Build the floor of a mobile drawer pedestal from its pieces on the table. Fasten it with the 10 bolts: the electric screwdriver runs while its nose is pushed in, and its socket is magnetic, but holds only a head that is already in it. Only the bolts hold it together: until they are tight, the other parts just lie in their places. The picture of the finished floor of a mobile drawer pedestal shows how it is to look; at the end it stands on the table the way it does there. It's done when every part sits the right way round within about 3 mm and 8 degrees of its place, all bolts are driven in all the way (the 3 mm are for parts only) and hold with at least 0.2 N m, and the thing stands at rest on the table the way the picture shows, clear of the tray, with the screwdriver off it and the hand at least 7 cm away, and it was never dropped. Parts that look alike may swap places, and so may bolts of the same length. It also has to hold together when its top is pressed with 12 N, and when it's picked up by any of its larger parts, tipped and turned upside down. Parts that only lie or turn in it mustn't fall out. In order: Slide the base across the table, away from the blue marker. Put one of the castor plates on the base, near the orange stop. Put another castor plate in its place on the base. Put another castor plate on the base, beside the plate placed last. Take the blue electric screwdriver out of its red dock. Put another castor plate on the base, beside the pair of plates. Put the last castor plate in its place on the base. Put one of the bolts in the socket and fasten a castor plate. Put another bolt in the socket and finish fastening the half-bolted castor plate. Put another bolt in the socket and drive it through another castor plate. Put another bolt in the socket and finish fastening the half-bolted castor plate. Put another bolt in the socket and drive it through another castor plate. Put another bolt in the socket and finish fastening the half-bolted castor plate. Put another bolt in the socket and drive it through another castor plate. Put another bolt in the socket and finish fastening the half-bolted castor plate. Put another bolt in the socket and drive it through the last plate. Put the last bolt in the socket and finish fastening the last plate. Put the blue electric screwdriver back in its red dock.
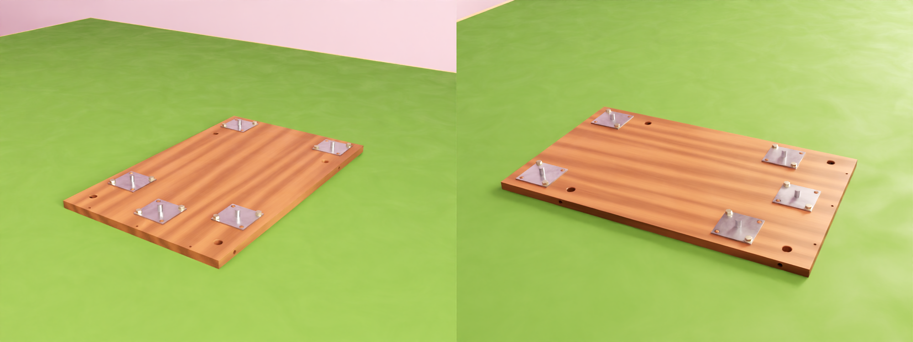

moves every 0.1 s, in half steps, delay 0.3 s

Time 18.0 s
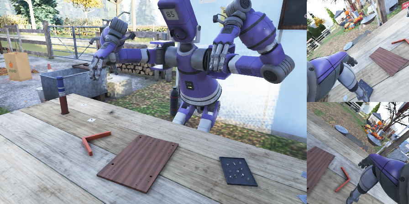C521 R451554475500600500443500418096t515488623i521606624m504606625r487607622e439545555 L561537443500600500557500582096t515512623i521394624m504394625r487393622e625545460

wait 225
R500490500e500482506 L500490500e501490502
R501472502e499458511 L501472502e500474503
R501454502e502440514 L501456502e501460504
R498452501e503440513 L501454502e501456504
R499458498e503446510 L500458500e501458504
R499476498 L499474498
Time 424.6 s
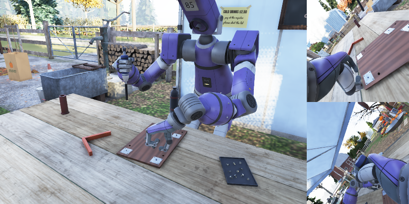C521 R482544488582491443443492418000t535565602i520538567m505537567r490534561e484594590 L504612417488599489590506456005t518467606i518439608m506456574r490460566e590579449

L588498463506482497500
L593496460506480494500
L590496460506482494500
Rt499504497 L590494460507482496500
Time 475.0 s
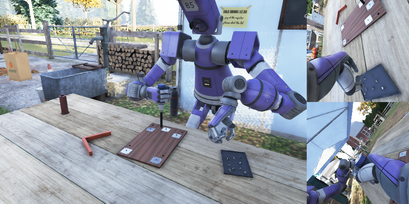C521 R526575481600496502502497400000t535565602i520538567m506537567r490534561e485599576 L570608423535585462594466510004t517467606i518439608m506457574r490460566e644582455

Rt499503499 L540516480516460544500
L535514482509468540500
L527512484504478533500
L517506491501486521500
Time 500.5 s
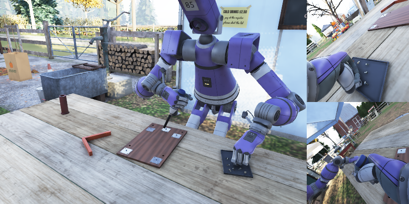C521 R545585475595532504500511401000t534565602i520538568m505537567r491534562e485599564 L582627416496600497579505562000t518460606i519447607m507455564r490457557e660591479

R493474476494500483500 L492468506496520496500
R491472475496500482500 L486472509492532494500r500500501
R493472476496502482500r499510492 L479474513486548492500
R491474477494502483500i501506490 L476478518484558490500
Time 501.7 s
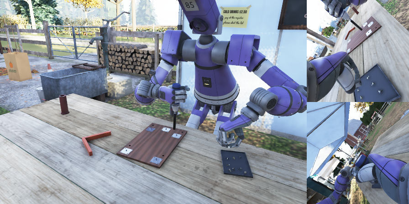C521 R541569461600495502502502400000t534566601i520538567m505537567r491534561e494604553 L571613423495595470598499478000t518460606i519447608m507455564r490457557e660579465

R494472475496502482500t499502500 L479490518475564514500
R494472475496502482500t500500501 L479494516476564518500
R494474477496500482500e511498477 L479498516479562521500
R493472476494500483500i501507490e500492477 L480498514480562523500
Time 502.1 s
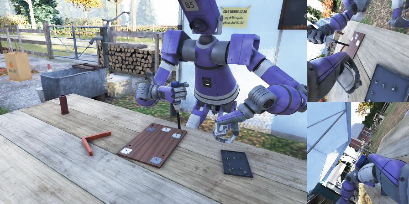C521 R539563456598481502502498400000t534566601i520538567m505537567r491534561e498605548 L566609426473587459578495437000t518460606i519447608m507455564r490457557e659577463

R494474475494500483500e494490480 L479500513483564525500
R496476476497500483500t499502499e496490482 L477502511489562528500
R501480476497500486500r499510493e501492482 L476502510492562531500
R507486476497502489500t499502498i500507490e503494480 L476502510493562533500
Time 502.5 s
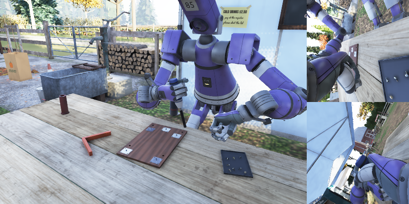C521 R538556451595468503501494400000t535564603i520538567m505537567r491534561e501604542 L561608430443575466544493410000t518460606i519447608m507455564r490457557e656580462

R511494475499502493500e501494482 L475504509496558530500
R514500477 L472502509499550527500
R517504477500500500500t499502499 L470500507500536520500
R520508480500500500500 L470500507499524513500
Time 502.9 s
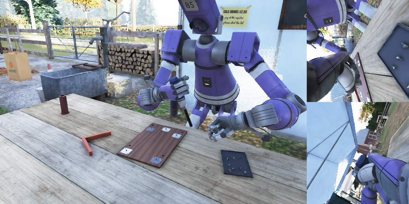C521 R538553446591459503500492400000t535565602i520538567m505537567r491534561e501603538 L555608433419558494502493400000t518460606i519447608m507455564r490457557e647585460

R517506483 L475500506497512506500
R514504486 L479500504499506501500
R508502492t498503498m500507491 L489500503
R504500496r498510492 L494500500
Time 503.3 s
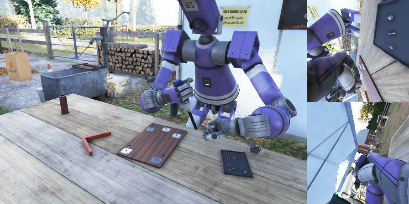C521 R542554441590458504500492400000t535565602i520538567m505537567r491534561e503602534 L549608435413546515479491403000t518460606i519447608m507455564r490457557e635588456

Ri501507490e494496500
hold
hold
Rr499510493
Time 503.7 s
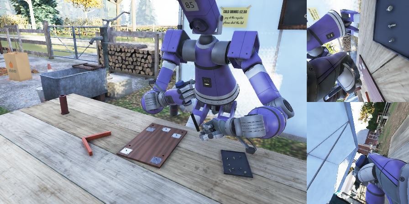C521 R543555439590458504500492400000t534565602i520538567m505537567r490534561e505602533 L546608436413546516478491403000t518460606i519447608m507455564r490457557e631588455

Ri502507490
hold
Rt499503499
Rr500510492
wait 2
Rt499504497
hold
Rr499510493
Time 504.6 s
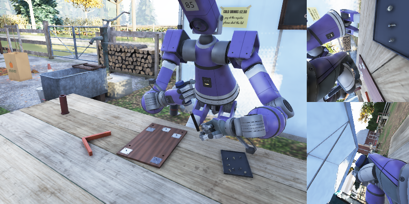C521 R543554439590458503500492400000t534565603i520538567m505537567r491534561e504601533 L546608436413546515478491403000t518460606i519447608m507455564r490457557e631588455

hold
L499498501
Ri501507490 L497494500
L497490500
L497488500
L496488499
L496488499
L499492501
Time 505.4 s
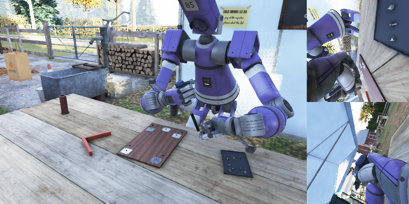C521 R543555439590458503500492400000t535565602i520538567m505537567r491534561e504601533 L546607436413546515478491403000t518460606i519447608m507455564r490457557e631588455

L500494503
Rt499504497 L500496503
hold
L500498503
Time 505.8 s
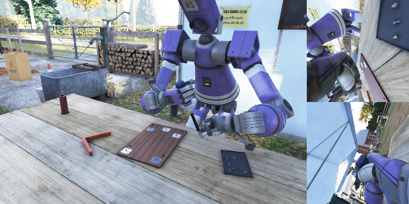C521 R543555439590458503500492400000t534565602i520538567m505537567r491534561e504601533 L545604436413546515478491403000t518460606i519447608m507455564r490457557e631587454

L499498504
Ri500507490 L499496504
hold
L500496503
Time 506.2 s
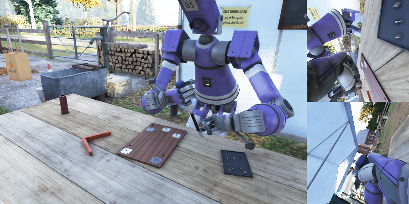C521 R543555439590458503500492400000t535565601i520538567m505537567r491534561e504601533 L545604436413546515478491403000t518460606i519447608m507455564r490457557e631587454

L500500500
Rr498510492
hold
Rt499503498i501507490
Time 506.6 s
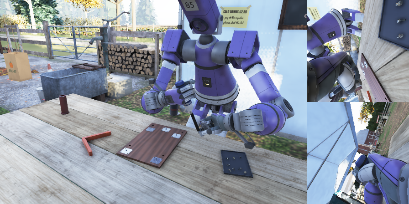C521 R543554439591458503500492400000t535566601i520538567m505537567r491534561e504601533 L545603437413547515478491403000t518460606i519447608m507455564r490457557e631588454

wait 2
Rr499510493
Lt500496498
Ri502507490r500510493 L499498499t500495497i501505497m500500499
L494498497
L494496497t500494497i501506497r500499499
L493494499
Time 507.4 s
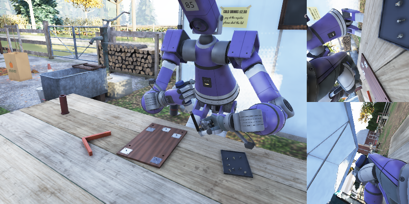C521 R543555439590458503500492400000t534566601i520538567m505537567r490534561e504601533 L545603437413546515478491403000t518460606i519447608m507455564r490457557e631588454

Rt498503499 L494492500m500499499
L494492500
Rt499501500m500507492 L492490500
Rt500500499 L492490500t500495497
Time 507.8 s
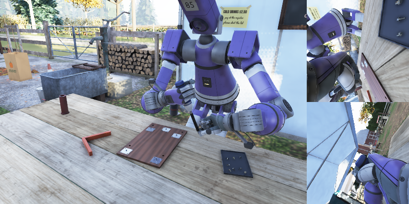C521 R543554439591458503500491400000t535566601i520538567m505537567r491534561e504601533 L544603436413547515478491403000t518460606i520447608m507455563r490457556e630587454

L492488500i500506496
Rt500501499i501507490 L493488499
L494490500
L494490500
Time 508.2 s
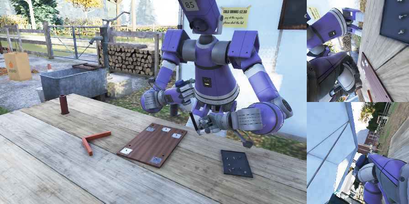C521 R543554439591459503500491400000t535565603i520538567m505537567r491534561e503601532 L543602436413547516478491403000t518459606i520447608m507455563r490456556e629587453

Rt499502499 L494492500
Lt499495497
Ri500507490
Rt498502499r498510492
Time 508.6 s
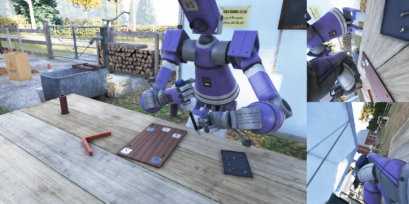C521 R542554439592460503500491400000t535564602i520538567m505538567r491534561e503601532 L542601436413547516478491403000t519459606i519448607m507455562r490456556e628587453

Rm500506491
Rt498503499 Lt499496498i501504499
Rt499503499 Li501504498m500501501
Lt499495497i501505498
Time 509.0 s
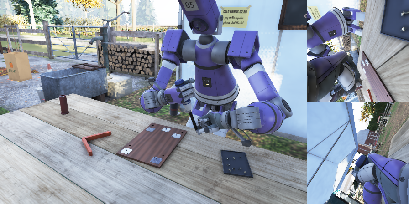C521 R542554439592460504500491400000t535564602i520538568m505538567r491534561e503601532 L542601436413547516478491403000t519459606i519448607m507455562r490456556e628587453

Rt499503498
Rr499510493
Lm500499499
Ri501507490
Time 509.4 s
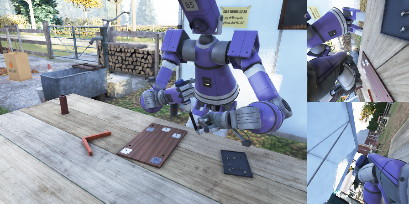C521 R542554439592460503500491400000t534565603i520538568m505537567r490534561e503601532 L542601436413547516478491403000t520459606i520448607m507455563r490456556e628587453

L500496500t499496497i501504498
Rt499504497r500510493 L506502500i500503498
L510506499t498497498m500501501
L511508500t498498498i500502499m500501502r500501501
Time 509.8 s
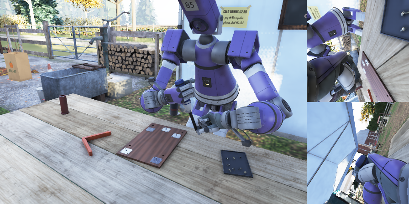C521 R542554439592460503500491400000t534565602i520538568m505537567r490534561e503601532 L542601436413547516478491403000t520459606i519448607m507455563r490456556e628587453

Ri502507490 L511510500r500501502
L510512499t499498499m500500502
Rt500504497 L510514499i500502499m500500502r500501502
L508516500t501499499m500500503r500501502
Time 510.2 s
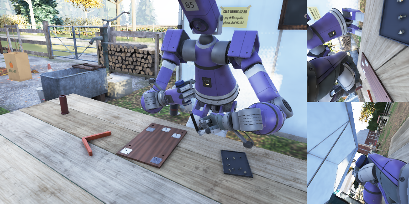C521 R543554439591459504500491400000t534565602i520538567m505537567r491534561e504601532 L544602436413546516478491403000t519459606i519448607m507455563r490457556e630587454

Rr499510492 L508514500t500499499i500502499
Rm501507491 L511510500r500500502
L516506499r500500501
L520502497
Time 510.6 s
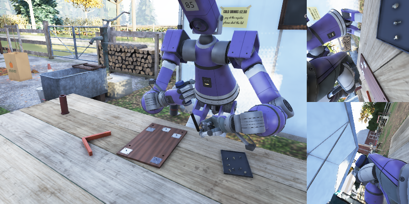C521 R543555439590458504500491400000t535565601i520538567m505537567r491534561e504601533 L546605436413546515478491403000t518459606i519448607m507456566r490458559e631588455

Rt498503498i501507490 L517500497m500501501
hold
Lm500500501
Rm500507491
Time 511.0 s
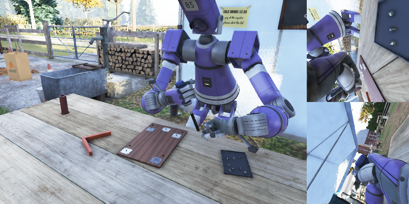C521 R543555439590458503500492400000t535566601i520538567m506537567r491534561e504601533 L549606436413546515478491403000t518459606i519449607m507456567r490458560e633588455

Ri500507490
Rr498510492
Rt498503499
Rm500507491
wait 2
Ri501507490
Rt499504497
Rr500510493
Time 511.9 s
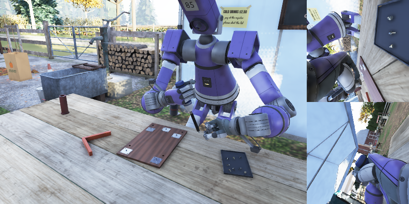C521 R543555439590458503500492400000t534565602i520538568m506537567r491534561e504601533 L550606435413546515478491403000t518459606i519449607m507456568r490458560e634588455

hold
Ri502507490
hold
Rm500507491
Rt499504497
Rt500501499r499510492
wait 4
Ri501507490
hold
hold
Rt499502499
hold
Ri500507490
Rt498502499m499507491
hold
hold
R500498503t499503499 Lt500499500i500500501r500500501
R500500506500500503500 Lt500502500i500497500m500500502r500501503
R499504518500498506500t499503498i501507490m500507491 L504500499t500505501i499494501r500501505
R497510537500496511500 L510500499500498500500t500508500i499491500r500501505
R496516558503494517500 L513500499500494497500m500500502
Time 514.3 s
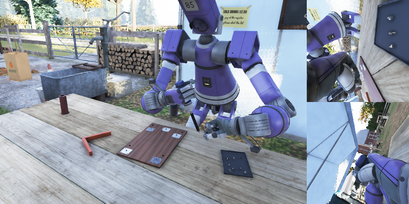C521 R543554440591458503500492400000t534565603i520538568m505537567r491534561e504601533 L550606435413546515478491403000t518459606i519449607m507456568r490458561e634588455

R494522579503492523500m501507491r498510493 L517498500500488494500t500504500
R492526593501490527500i502507490 L518498499500478489500m499500502
R490528603501488530500 L520496497501464482500m499500502
R487530603501488530500 L517496497501452476500m500500502
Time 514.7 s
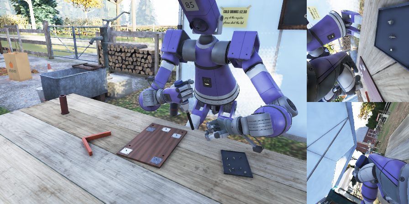C521 R542558449594466505503493400000t534565602i520538568m505537567r491534561e500602539 L552606435413547513481491402003t518466606i518440607m507456571r490460566e635588456

R486532599501490527500t499503498r499510492 L517496497501442470500m500500502
R486532585501492521500 L514496497504438470500
R487534572500492517500 L513498496507436470500e551466508
R487534555500494511500 L513498496513436470500
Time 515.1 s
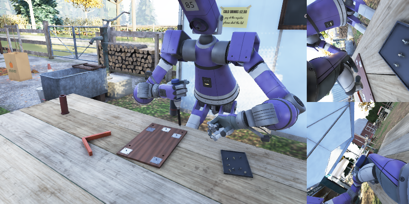C521 R540565470598485512511497401000t534565602i520538567m506537567r490534561e489601556 L556606433421560489508492401004t518467606i518439607m506456573r490460566e645586460

R487530535500496506500r500510493 L511498494518434473500
R490524521t499504497e500496525 L511498491520434477500
R493520510 L511500491521432479500
R499514504 L511502491524434482500
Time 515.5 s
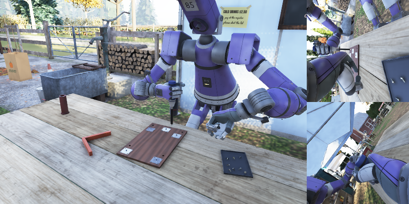C521 R538572484599494515515499401000t534565602i520538567m506537567r490534561e485599571 L559606431448577463550492414004t518467606i518439607m506456574r490460566e656580462

R500508500i501507490r499510492 L511506489527432484500e492508497
L513508487530432490500
L513508487528432494500
L514510486528432497500
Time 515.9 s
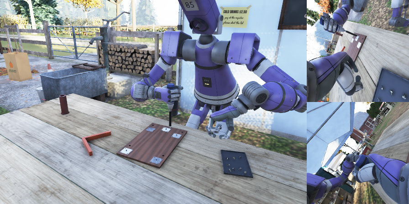C521 R537576486599494516516499401000t535565602i520538567m506537567r491534561e486599574 L563607429480589458583493445004t518467606i518439607m506456574r490460566e658576461

L514510486528432500500
L517512486525432503500
L517512486523430506500e499526521
Rt499503498i500507490 L518512487521432510500
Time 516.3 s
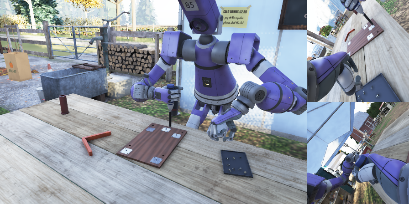C521 R537576486599495516516499401000t535565601i520538567m506537567r491534561e486599574 L566609427501596473599496490004t518467606i518439607m506456574r490460566e656579461

Rm499506491 L518512487518434513500
L517510489516442510500
L513506493511454508500
L508504494507468504500
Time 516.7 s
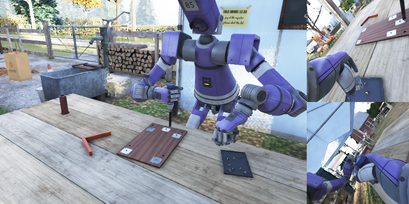C521 R537576486599495516516499401000t535565602i520538567m506537567r491534561e486599574 L570612424505600492592499538004t518467606i518439607m506456574r490460566e655584465

L504504496503482503500
L501502499
Ri501507490m500507491 L501502501500498500500
L500500500
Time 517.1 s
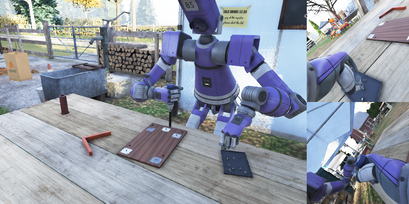C521 R537576486599495516516499401000t534565602i520538568m505537567r491534561e486599574 L572613423501600500577500564004t518467606i518439607m506456574r490460566e655588470

Rm501507491
Rt499503499
Ri502506490
hold
hold
